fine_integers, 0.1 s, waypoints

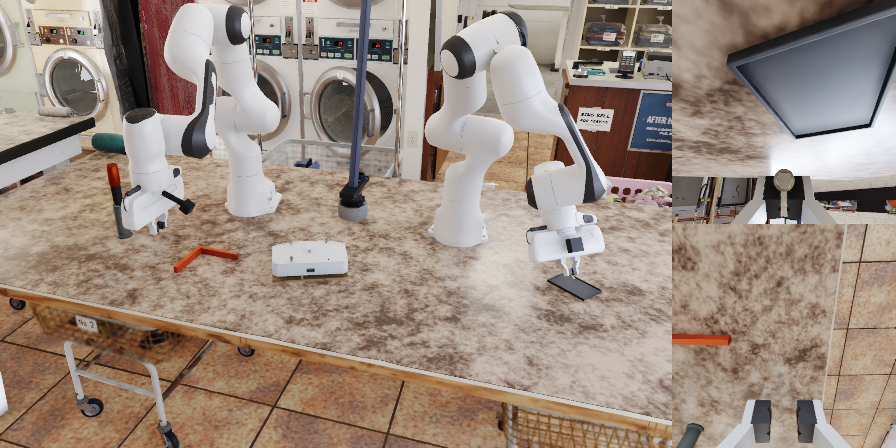R 620 -321 202, 0 0 -100, 100 -2 0, 17. L 286 672 62, 46 31 -83, -51 86 4, 4. Camera 1658 477 808, -85 -28 -44, -31 95 0
62001,-32089,20151,22453,21967,-42,1651,28637,67179,6195,-6694,24862,2558,376

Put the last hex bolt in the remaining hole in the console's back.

62003,-32034,20154,22448,22015,-49,1651,33764,65253,8075,-2246,26315,2799,0
